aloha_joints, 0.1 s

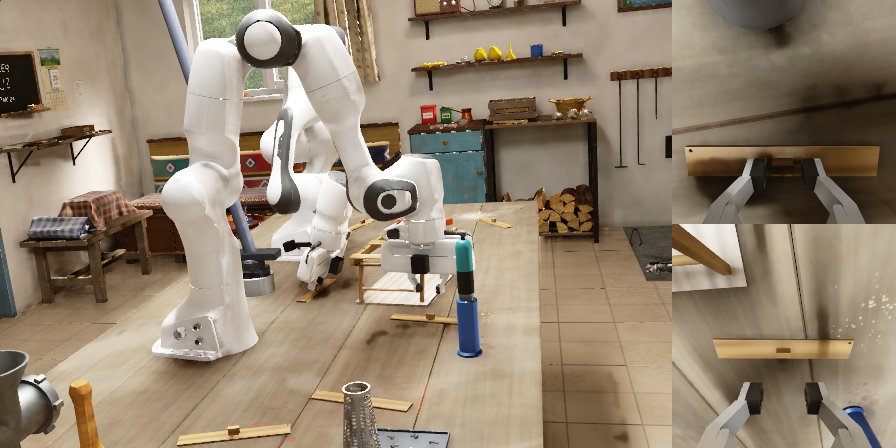R joints 2 15 14 147 -11 18 -51, 482 -220 75, 0 0 -100, 98 -21 0, 36. L joints 58 20 12 149 32 25 30, 167 -5 22, -33 6 -94, 17 99 0, 30. Camera 720 -1784 579, -26 94 -22, 97 24 -9
[1.010, 0.353, 0.217, 2.599, 0.562, 0.432, 0.519, 0.37, 0.039, 0.257, 0.244, 2.573, -0.200, 0.322, -0.887, 0.45]

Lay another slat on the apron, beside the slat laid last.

[1.010, 0.353, 0.218, 2.599, 0.561, 0.432, 0.520, 0.00, 0.038, 0.257, 0.244, 2.573, -0.199, 0.322, -0.887, 0.45]
